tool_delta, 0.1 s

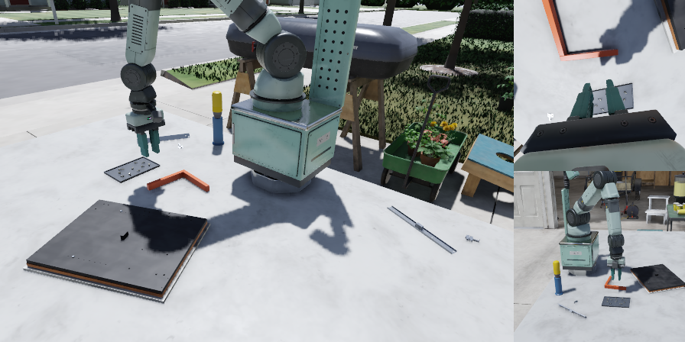R -308 426 885, 1 100 0, -65 0 -76, 26. Camera 527, 1 48 88, 100 -3 0

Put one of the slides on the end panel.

R464464504500500478500
